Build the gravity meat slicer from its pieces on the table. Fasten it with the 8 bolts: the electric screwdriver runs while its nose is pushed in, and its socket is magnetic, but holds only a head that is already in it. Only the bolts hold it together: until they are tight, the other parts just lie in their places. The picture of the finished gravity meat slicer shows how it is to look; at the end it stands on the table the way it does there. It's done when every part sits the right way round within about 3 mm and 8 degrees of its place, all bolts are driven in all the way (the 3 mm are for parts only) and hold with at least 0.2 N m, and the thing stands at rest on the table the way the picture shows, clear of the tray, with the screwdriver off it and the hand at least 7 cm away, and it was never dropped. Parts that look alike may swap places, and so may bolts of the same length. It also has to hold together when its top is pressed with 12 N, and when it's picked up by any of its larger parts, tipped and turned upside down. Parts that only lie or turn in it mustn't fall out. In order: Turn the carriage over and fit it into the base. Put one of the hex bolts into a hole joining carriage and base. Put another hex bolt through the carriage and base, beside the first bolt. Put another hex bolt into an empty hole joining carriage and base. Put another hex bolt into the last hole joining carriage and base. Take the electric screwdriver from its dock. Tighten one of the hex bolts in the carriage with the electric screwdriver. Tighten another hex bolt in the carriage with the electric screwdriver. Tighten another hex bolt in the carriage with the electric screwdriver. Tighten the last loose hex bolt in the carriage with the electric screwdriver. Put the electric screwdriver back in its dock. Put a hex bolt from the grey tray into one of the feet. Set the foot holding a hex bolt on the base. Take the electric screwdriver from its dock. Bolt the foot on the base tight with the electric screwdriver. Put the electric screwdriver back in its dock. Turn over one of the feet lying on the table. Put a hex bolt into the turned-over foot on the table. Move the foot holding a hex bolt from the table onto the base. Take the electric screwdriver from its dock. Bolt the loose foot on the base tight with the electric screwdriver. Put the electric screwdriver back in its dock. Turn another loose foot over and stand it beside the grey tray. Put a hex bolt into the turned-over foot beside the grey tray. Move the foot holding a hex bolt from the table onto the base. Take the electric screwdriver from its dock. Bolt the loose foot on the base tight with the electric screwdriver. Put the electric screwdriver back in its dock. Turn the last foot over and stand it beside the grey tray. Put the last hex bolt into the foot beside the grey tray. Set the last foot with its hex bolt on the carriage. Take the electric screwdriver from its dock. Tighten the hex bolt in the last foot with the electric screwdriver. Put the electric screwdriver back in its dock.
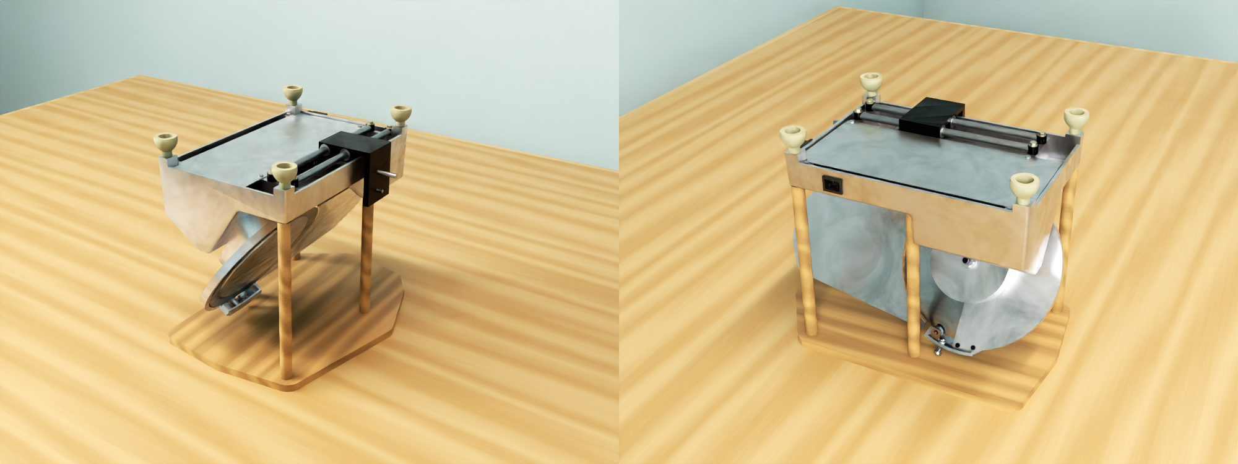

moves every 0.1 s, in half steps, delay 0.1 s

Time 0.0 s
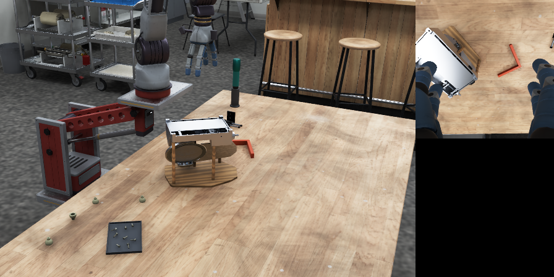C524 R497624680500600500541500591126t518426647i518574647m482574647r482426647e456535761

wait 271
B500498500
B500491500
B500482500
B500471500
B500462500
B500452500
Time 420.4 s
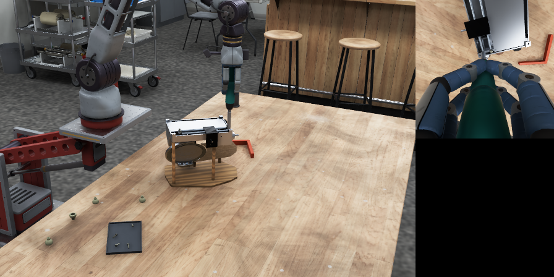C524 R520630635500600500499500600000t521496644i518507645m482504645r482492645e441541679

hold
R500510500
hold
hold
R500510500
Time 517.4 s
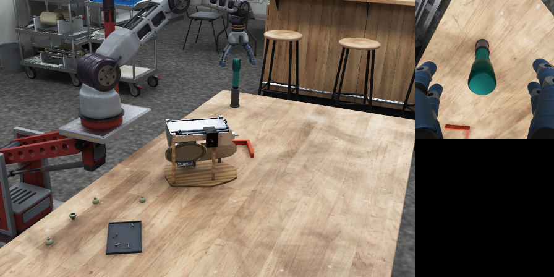C524 R539653821503600500597497526126t518426646i518574647m482574647r482426647e466576759

R535464443500516500500t500510500i500490500m500490500r500510500
R544482427500520502500t500511500i500490499m500490499r500511499
R551492416502524500500t500509500i500490499m500490499r500511499
R551498408502526500500t500507500i500489500m500490500r500510500
R550496404500528500500t500505500i500489500m500489500r500510500
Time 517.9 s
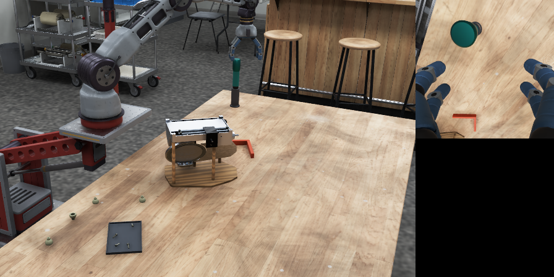C524 R549646804502600501600498509102t518441647i518559646m482559647r482442646e471572749

R548500401500528500500t500505500i500489500m500489500r500511500
R544500401502528500500t500506500i500488498m500489499r500512498
R540500401502526500500t500507500i500488494m500489494r500512494
R540502401500526500500t500508500i500488489m500489490r500512489
R540502401500528500500t500508498i500489486m500489486r500511486
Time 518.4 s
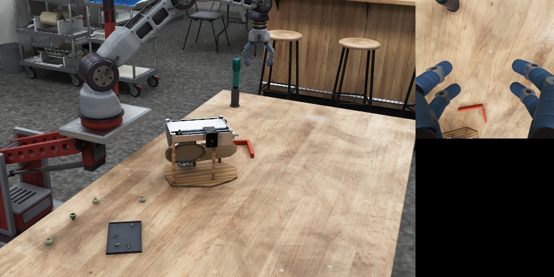C524 R560646779502600501599498485074t518450647i518541643m482542644r482459643e475569736

R540502399500528500500t500509495i500490490m500490489r500510490
R538500399502526500500t500509491i500490494m500490493r500510494
R532498398502526500500t500509488i500490498m500489497r500510498
R524498398500528498500t500509488i500494499m500490499r500506499
R518498395500528498500t500509493i500495500m500495500r500505500
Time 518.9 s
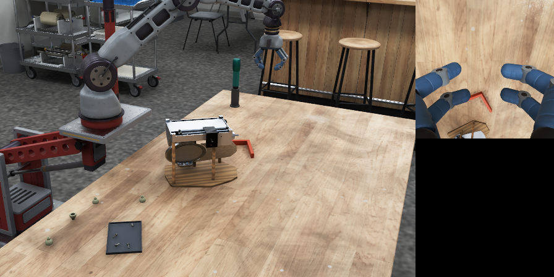C524 R569646756502600502593499464047t518464638i518526631m482527631r482474631e479568727

R514496393500526498500t500508497i500495500m500495500r500505500
R512498393500526500500t500507499
R510500394500528500500t500506500
R509502392502528500500t500506500
R507500390502526498500t500502499i500498499m500498499r500502499
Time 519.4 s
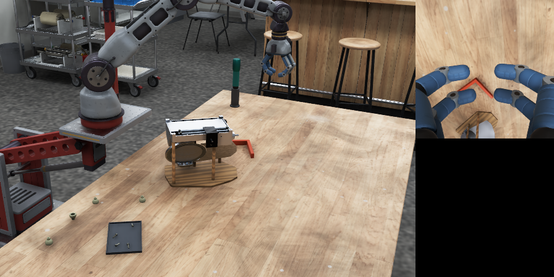C524 R573646730503600502582498443028t518476631i518519631m482519630r482480631e479565714

R503500390500526498500t500504498i500493497m500493497r500507497
R499502392500528500500t500506497i500489495m500489495r500511495
R494502393500528500500t500506498
R492502393500528500500t500500502i500505503m500505503r500495503
R488500393500526498500i500509504m500509504
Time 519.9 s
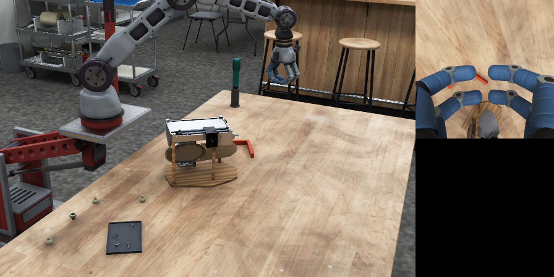C524 R574646702505600502566499425011t518483628i518510627m482510626r482490626e478563701

R486500393500526498500r500491504
R482498392500528498500
R478500394500528500500
R472498395500526500500
R470496395500526498500
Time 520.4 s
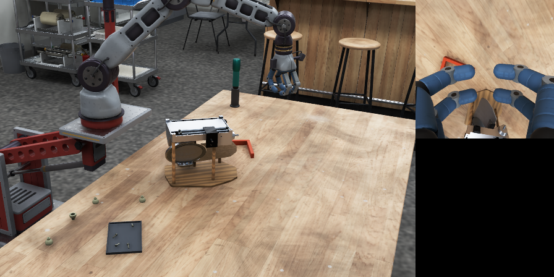C524 R569646672506600502544499410022t518481631i518519630m482519630r482481631e474561687

R468498395500528498500
R462502399500528500500
R458504402500526500500
R455502404500526498500
R453500406500528498500
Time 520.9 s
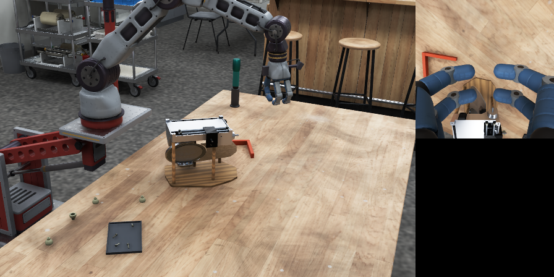C524 R560646646508600501522499402022t518481631i518519630m482519630r482481631e468559676

R449500406498528500500
R445500407498526500500
R443500409500526498500
R441500413500528498500
R439500415500528500500
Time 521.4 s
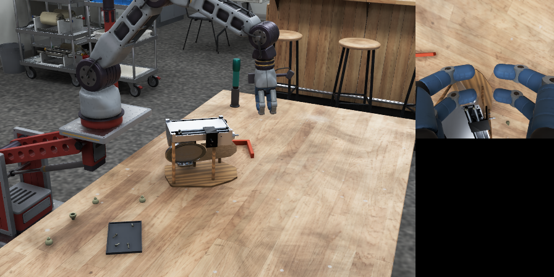C524 R548646625509600499501499400022t518481631i518519630m482519630r482481631e463557668

R437500415498526500500
R435502415498526500500
R432502416500528498500
R430500418500528498500
R426498420500528500500
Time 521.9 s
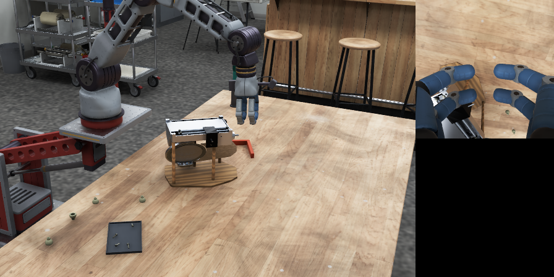C524 R530646601510599497474500403022t518481631i518519630m482519630r482481631e453554658

R424502424498526500500
R419508427498526500500
R417514433498528498500
R419528439500528500500
R422538444500528500500
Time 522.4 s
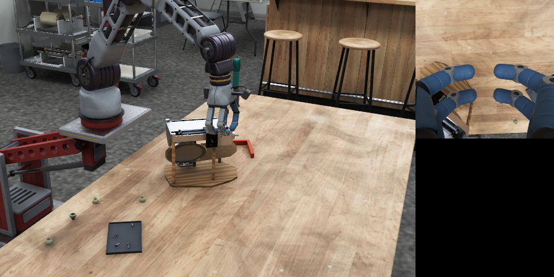C524 R512648584510599494454500411022t518481631i518519630m482519630r482481631e446553653

R426552448498528500500
R426558450498528498500
R427564454498528498500
R429564456498528500500
R431566460498526500500
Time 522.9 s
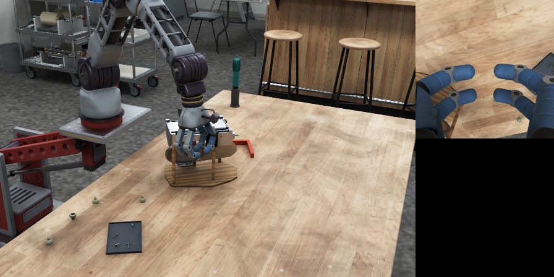C524 R492662569510599491432500427022t518481631i518519630m482519630r482481631e439556643

R429568462498526500500
R426570466498528500500
R426572468498528500500
R428574472498528500500
R428574474498526500500
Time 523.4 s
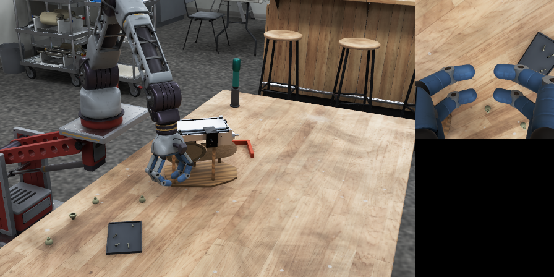C524 R473680560508599488417500445022t518481631i518519630m482519630r482481631e434561634

R428572476498526500500
R426570474498526498500
R434564477498524500500
R443554479498520500500
R459540485500516500500
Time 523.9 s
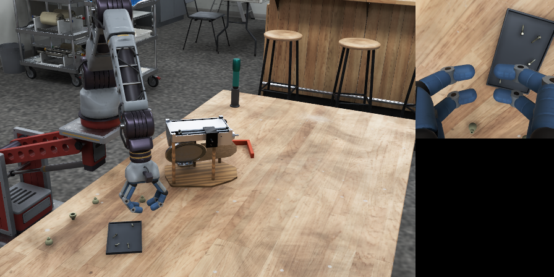C524 R457696554506599486407500463022t518481631i518519630m482519630r482481631e429567626

R471528490500510500500
R484516495500506500500
R494506500
hold
hold
